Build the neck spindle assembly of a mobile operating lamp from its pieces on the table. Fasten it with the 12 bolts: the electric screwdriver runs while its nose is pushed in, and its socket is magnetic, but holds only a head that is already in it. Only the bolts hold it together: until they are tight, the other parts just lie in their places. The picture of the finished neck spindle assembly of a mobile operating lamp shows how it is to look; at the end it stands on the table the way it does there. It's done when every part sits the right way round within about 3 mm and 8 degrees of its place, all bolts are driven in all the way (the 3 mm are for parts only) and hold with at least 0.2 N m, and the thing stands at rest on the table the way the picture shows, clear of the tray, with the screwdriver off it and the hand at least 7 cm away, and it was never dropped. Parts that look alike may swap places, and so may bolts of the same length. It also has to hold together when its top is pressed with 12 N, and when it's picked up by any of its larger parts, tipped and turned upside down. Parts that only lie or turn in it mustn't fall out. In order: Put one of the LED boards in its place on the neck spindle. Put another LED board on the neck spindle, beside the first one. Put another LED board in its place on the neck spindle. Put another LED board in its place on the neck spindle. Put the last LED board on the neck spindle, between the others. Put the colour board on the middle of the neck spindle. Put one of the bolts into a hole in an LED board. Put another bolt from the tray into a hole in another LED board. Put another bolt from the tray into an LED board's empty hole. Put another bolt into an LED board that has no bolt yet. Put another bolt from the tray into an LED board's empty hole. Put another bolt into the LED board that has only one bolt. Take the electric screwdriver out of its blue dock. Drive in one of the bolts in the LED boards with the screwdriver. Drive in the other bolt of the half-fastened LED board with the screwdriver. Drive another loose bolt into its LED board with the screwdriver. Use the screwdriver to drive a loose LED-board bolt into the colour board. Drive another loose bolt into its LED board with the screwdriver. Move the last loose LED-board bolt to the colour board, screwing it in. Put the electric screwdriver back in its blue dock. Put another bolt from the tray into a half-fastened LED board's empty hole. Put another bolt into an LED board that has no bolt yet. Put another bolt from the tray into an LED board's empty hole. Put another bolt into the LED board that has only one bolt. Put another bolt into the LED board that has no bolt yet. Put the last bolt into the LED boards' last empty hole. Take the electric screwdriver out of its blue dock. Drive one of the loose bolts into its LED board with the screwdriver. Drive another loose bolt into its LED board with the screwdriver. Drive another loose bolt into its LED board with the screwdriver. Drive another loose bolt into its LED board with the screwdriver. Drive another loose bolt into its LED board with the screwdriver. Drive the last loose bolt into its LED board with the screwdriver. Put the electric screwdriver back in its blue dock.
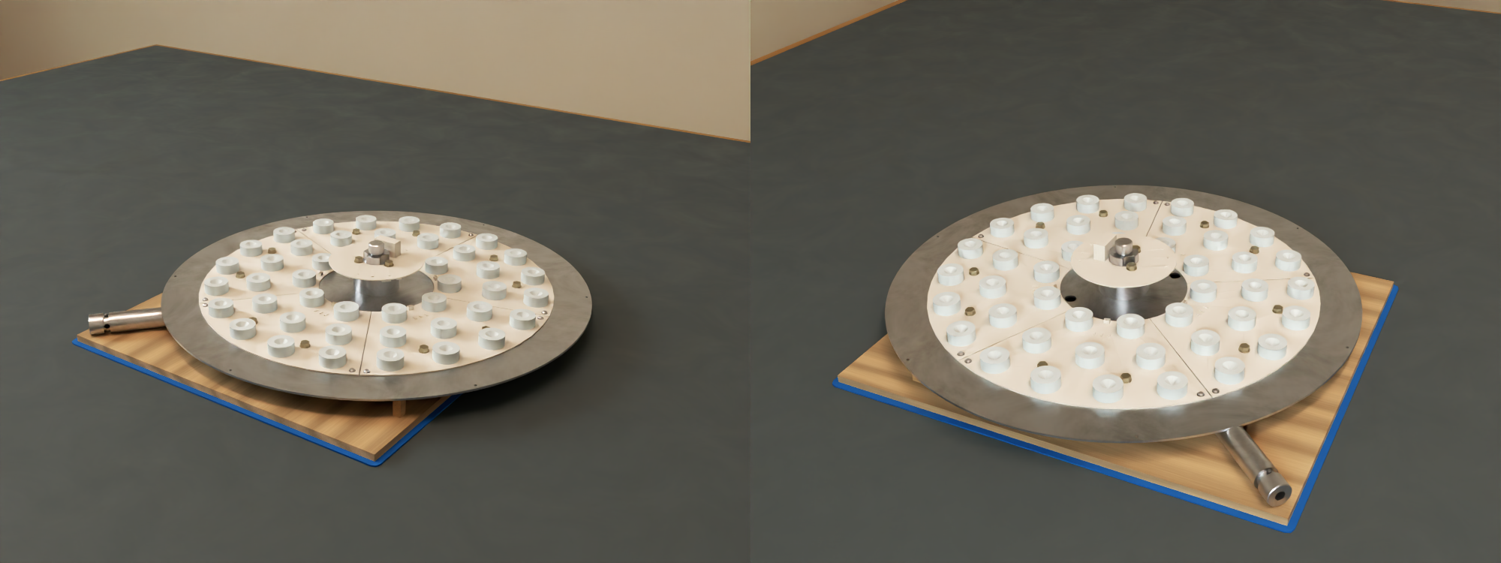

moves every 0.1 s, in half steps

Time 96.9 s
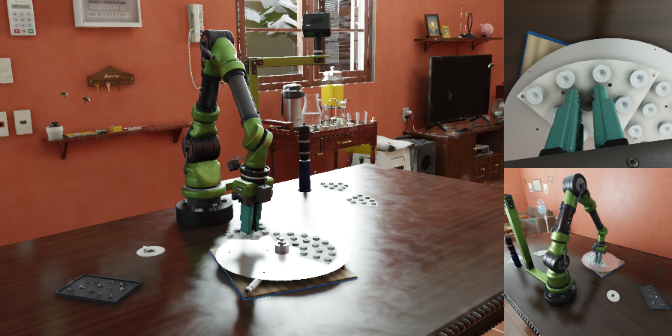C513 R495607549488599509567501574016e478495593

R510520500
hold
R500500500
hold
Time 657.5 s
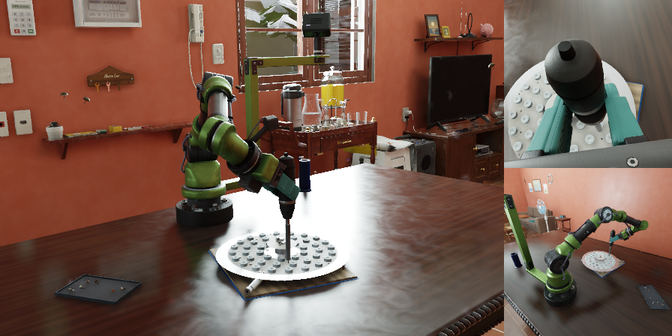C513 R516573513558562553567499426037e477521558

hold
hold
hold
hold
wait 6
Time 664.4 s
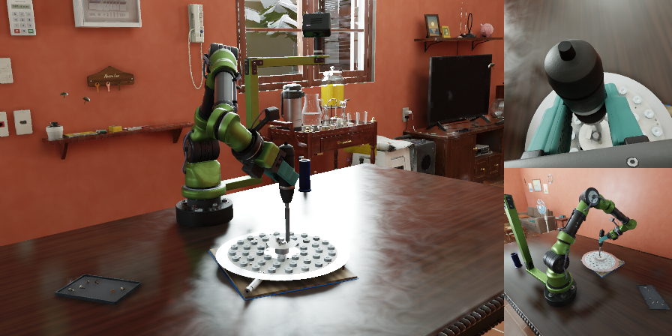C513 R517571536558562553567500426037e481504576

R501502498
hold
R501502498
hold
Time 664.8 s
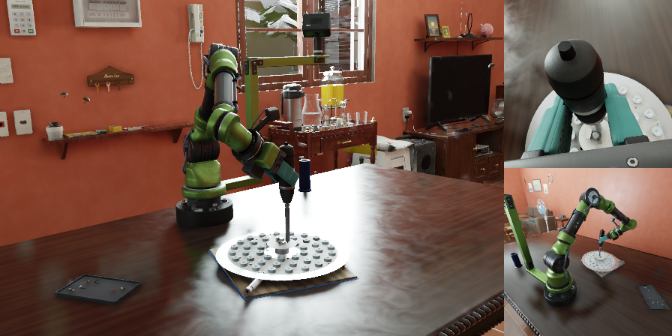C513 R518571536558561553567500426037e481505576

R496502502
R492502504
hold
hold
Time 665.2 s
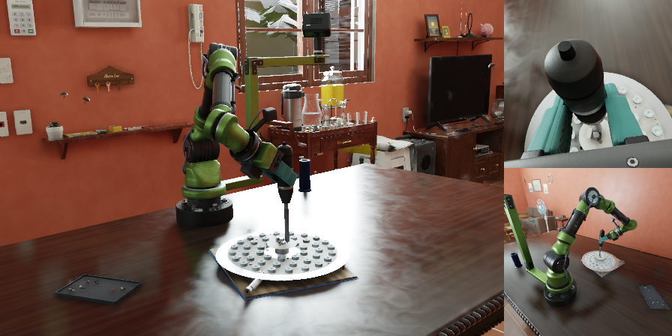C513 R517571536559561552567498426037e480504576

R502502497
R507502495
hold
hold
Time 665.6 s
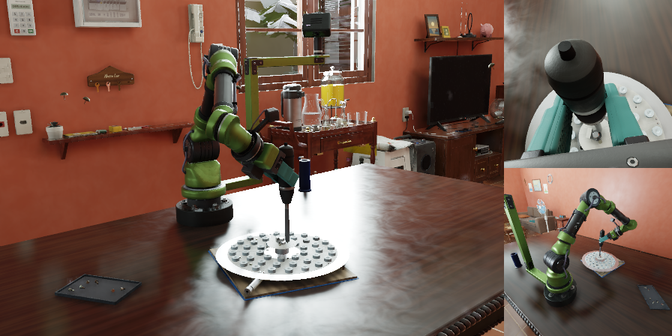C513 R517572535558561553567500426037e481505576

R499500504
R498500509
hold
hold
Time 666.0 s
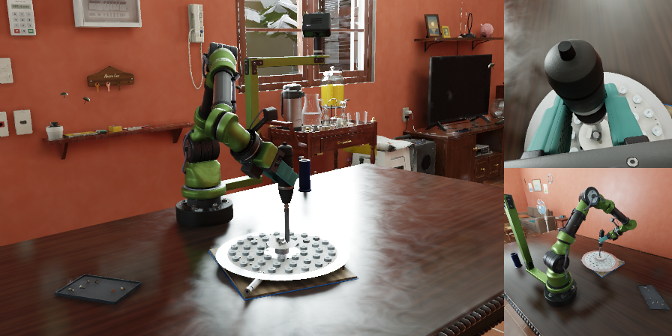C513 R517572536559562552567498426037e480504577

hold
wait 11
R500502500
R500502497
R500504497
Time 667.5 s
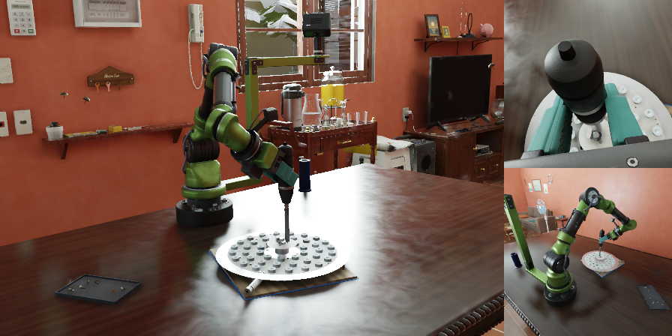C513 R517572536559561553567499426037e480504577

hold
R500506500
R500508500
hold
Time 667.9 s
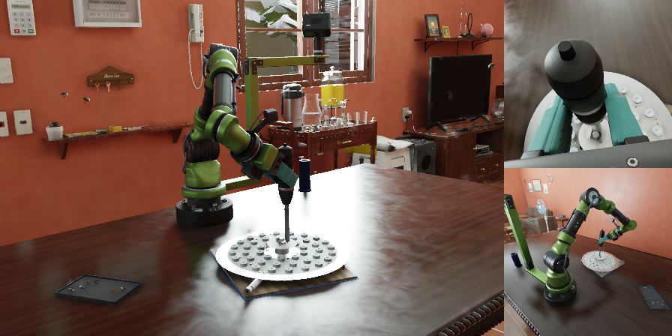C513 R517572536559561553567499426037e480504576

R500506500
R501506498
hold
R500506500
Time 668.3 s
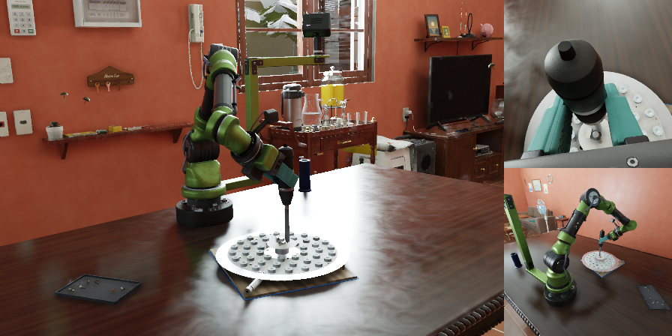C513 R517572536559561553567500426037e481505576

hold
R500506500
hold
R500506500
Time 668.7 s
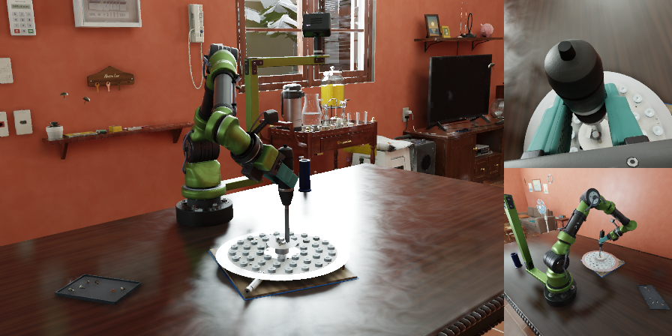C513 R517573536559561553567499426037e481505576

hold
R500506500
R501506498
hold
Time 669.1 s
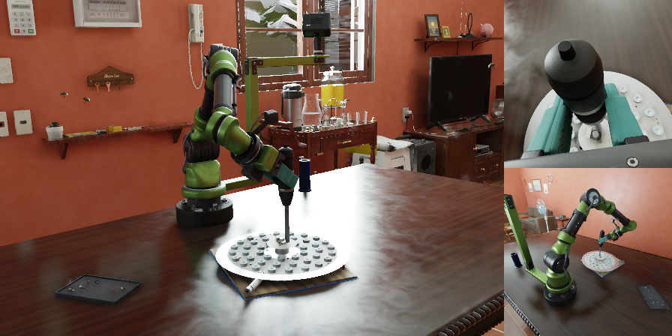C513 R517573536559561553567500426037e481505575

R500506500
R499506502
hold
hold
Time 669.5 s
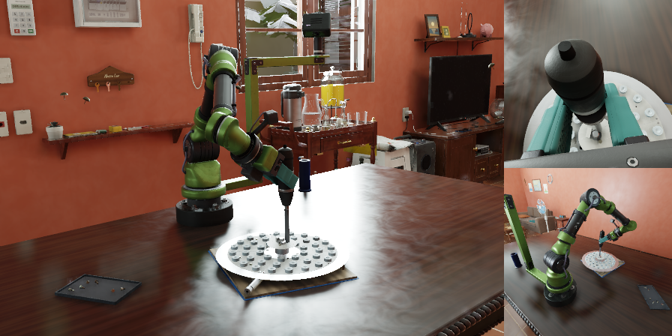C513 R517573536559561553567499426037e481505576

hold
hold
R502506501
hold
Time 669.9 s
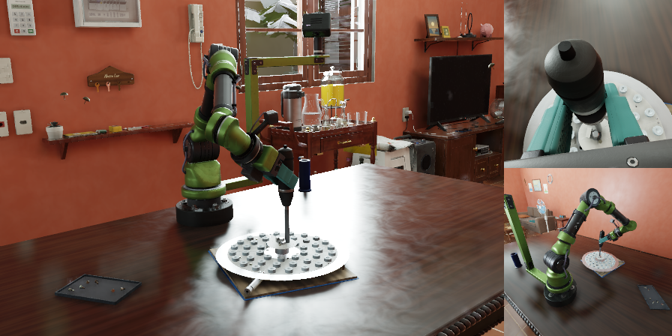C513 R517573536559561553567499426037e481505576

hold
R500506500
hold
hold
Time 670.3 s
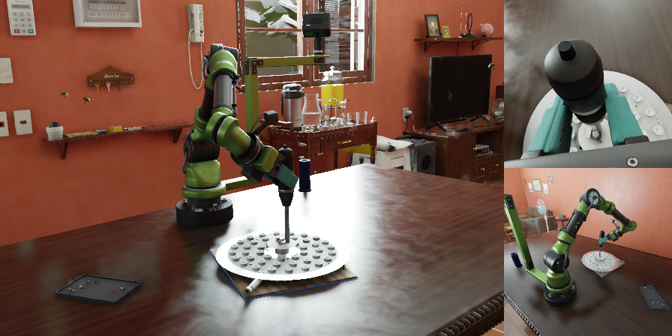C513 R517573536559561553567499426037e481505576

hold
hold
hold
hold
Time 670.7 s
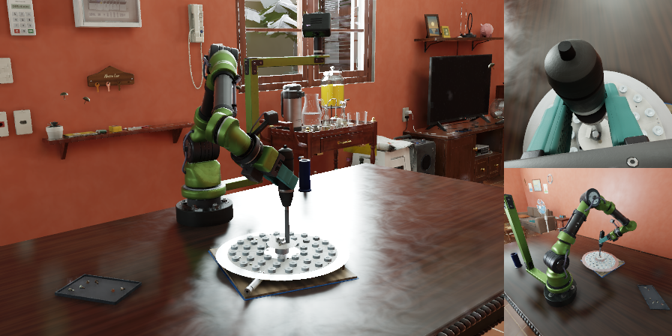C513 R517573536559561553567499426037e481505576

hold
R500504500
R500500500
hold
R500500500
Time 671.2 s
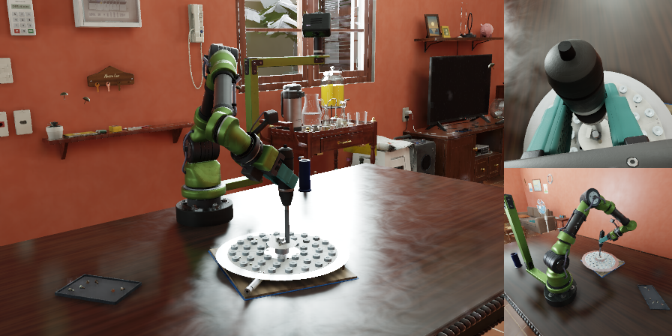C513 R517573536559561553567499426037e481505576

R500500500
hold
hold
hold
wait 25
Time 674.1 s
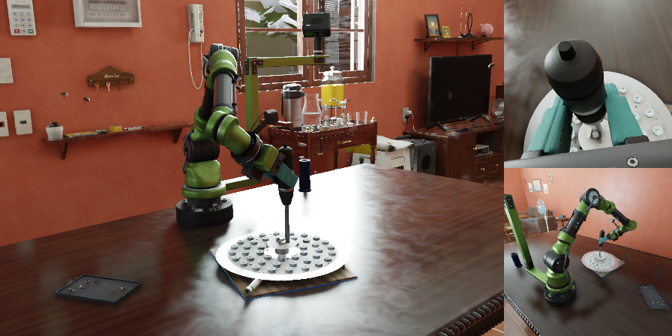C513 R517573536559561553567499426037e481505576

hold
hold
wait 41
R499492502
R500476503
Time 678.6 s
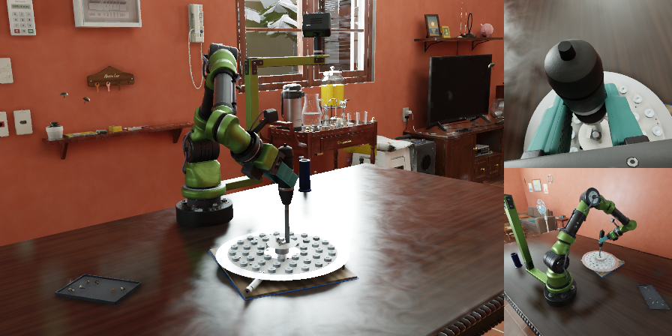C513 R517572536559561553567499426037e480504576

R506456515499498502500
R514444534496490502500
R525448555492484504500
R534458573489478504500
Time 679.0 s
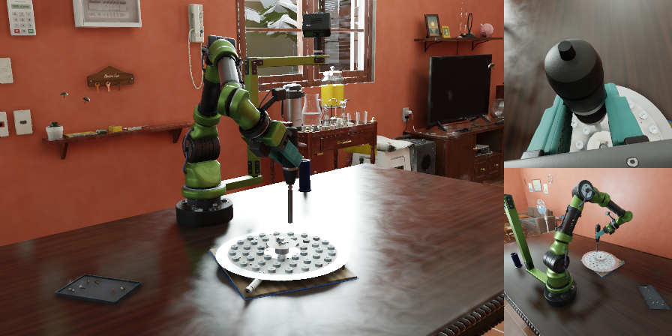C513 R521561545552566554573498432037e479499584

R536466584489474504500
R533472587491474505500
R530474588491474505500
R526478589492472507500
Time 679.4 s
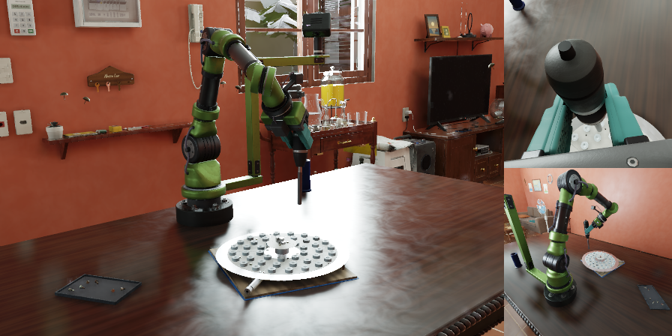C513 R528556565538572558586496449037e477493598

R527478592493472505500
R529480592493472505500
R531482593496472505500
R529482596499472504500
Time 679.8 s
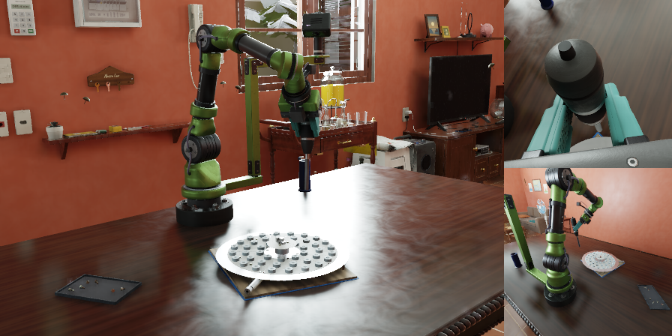C513 R534552583524576561594498466037e474490607

R527482598499472504500
R523484597499472504500
R520484597500472503500
R517484598502472504500
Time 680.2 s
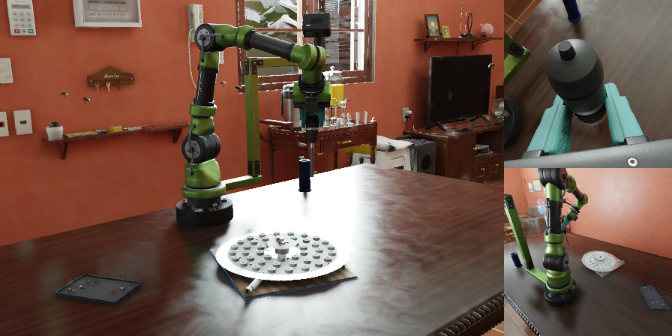C513 R540549607506577563599501490037e473489612

R516486596503472502500
R515488594505472504500
R515488594506472505500
R516490596508472503500
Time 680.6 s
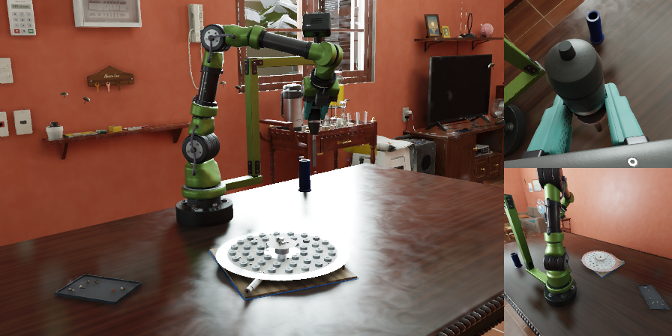C513 R543547626491575565600505509037e476490614

R515490598509472502500
R509490601510474503500
R504490602510474503500
R501492602510474503500
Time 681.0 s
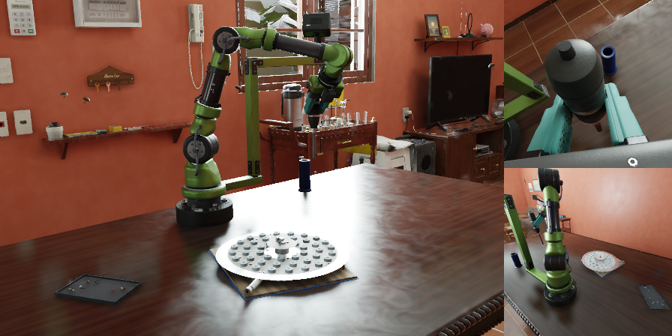C513 R545545648475571566595505530037e483491615

R501494602513474503500
R499496601515474504500
R498500600515476504500
R496506599516476502500
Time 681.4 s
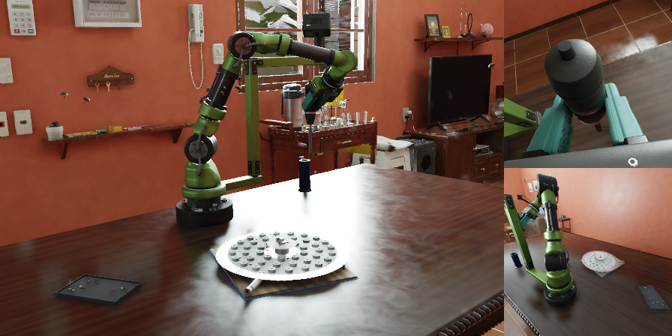C513 R544545673458562566586504551037e492495619

R495512590516478502500e546524529
R496518576516482502500
R499522553512488501500e535522507
R501522528507494501500
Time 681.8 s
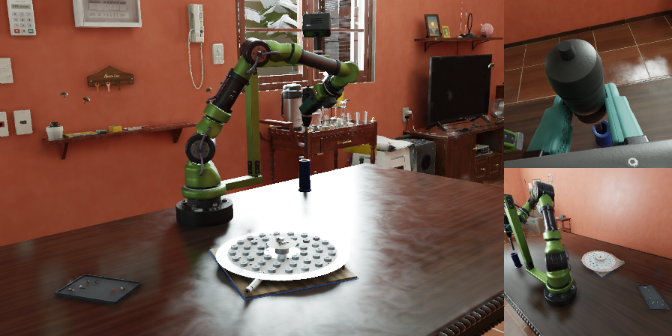C513 R544549688449555566579500561037e502500623

R501516511504498501500
hold
R502500501
hold
hold
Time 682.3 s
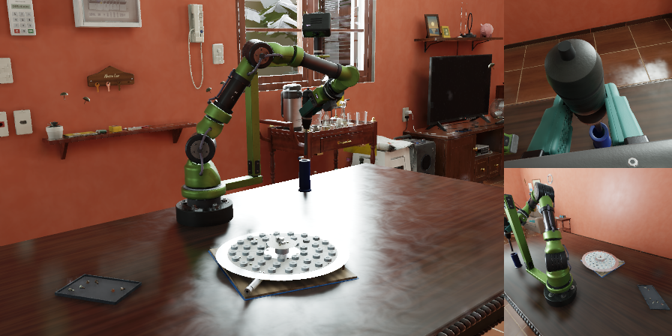C513 R544551689449555566579499562037e503501623

hold
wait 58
R497506500
R494516501498500499500
R492530504497500498500
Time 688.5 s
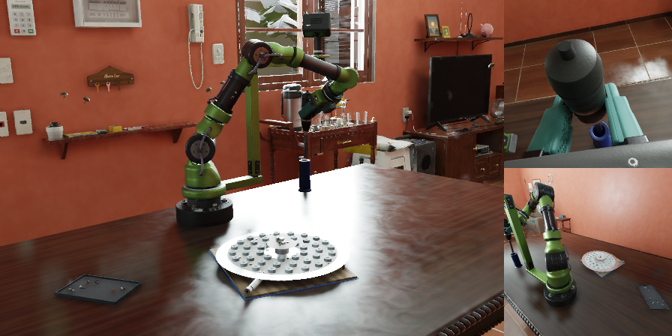C513 R543554689449556566579499561037e503501623

R492542507495500496500e506504499
R492554507492500497500
R492562504494500495500e512508497
R492558504495500496500
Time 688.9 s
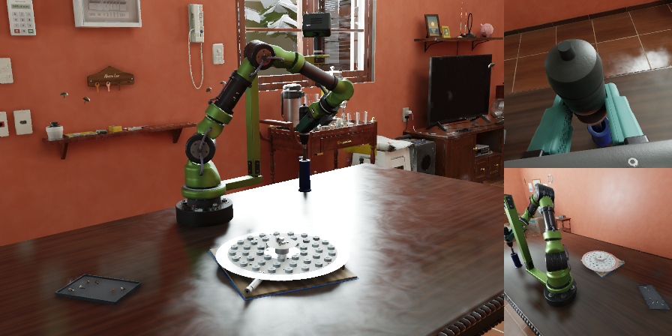C513 R541566691451560563579499562037e504502623

R496550502497500498500
R499542502
R500534500
R500526500
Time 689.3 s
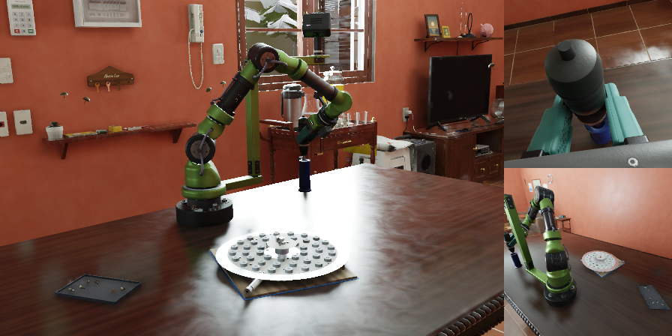C513 R541575691451561562579500562037e507504623

R501520498
R501514498
R500508500
hold
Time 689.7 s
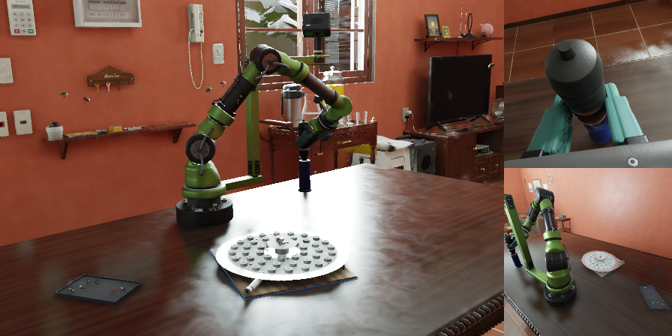C513 R541578691452561562579500562037e509505624

hold
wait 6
R503502500
R503506500
R502508501
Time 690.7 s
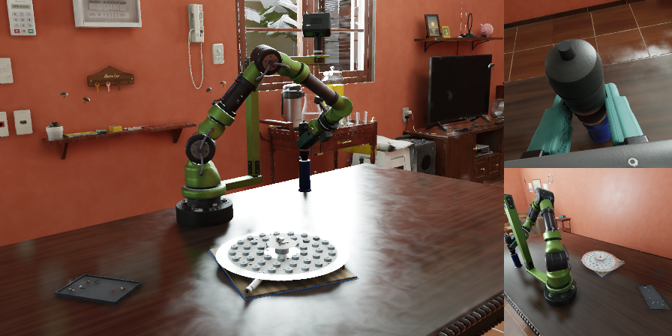C513 R541579691452561562579499562037e509505624

R500508500
R500508500
R500508500
R500506500
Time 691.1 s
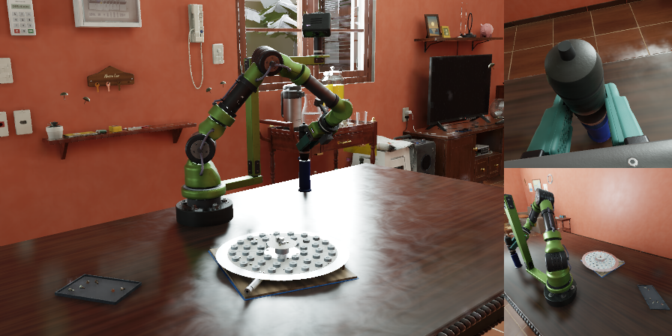C513 R541581691452561562579499562037e510506624

hold
hold
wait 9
R497502500497500500527
hold
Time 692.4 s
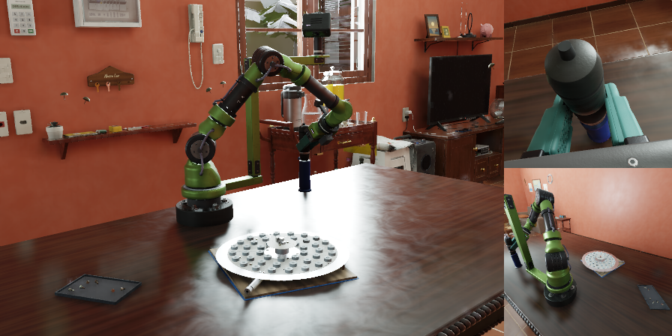C513 R541581691452561562579499561037e510506624

hold
R498502499
hold
hold
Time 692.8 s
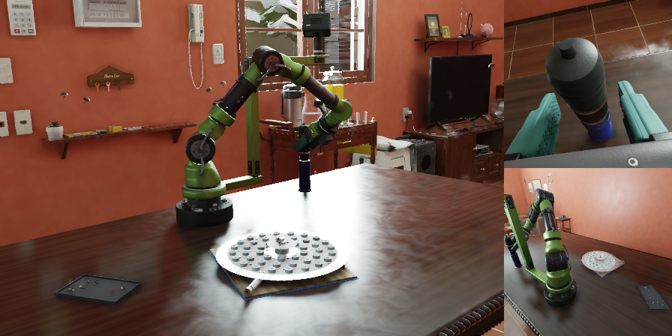C513 R541582691452562562579500562064e510506624

hold
hold
R501498498
R505494494
R514486486
